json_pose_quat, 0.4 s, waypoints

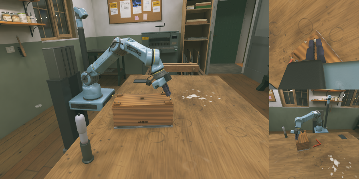R 679 -378 189, 44 -16 -88, -34 -94 0, 6. Base. Camera 661 -1092 479, -20 91 -35, 98 19 -5
{"arm": {"position": [0.679, -0.378, 0.189], "rotation": [0.042, 0.956, -0.168, 0.237], "gripper": 0.006}, "base": [0.000, 0.000, 0.000]}

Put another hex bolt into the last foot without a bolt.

{"arm": {"position": [0.679, -0.376, 0.185], "rotation": [0.042, 0.956, -0.168, 0.236], "gripper": 0.000}}
